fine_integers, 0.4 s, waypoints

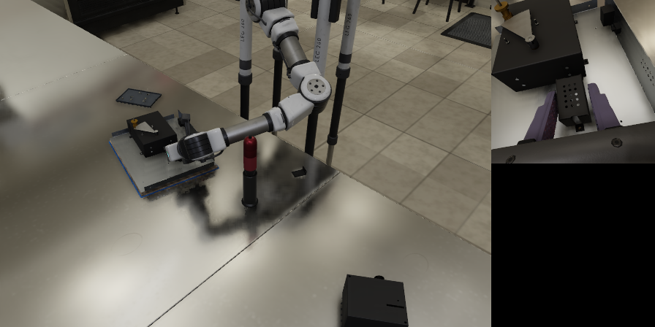R 646 -67 42, -35 -72 -59, -90 44 0, 38. Base. Camera 1392 688 856, -64 -42 -64, -55 83 0
64575,-6680,4170,12038,-19340,6115,3810,0,0,0

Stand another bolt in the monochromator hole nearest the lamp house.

66274,-3816,7694,12042,-19342,6116,3810,-8,-18,0
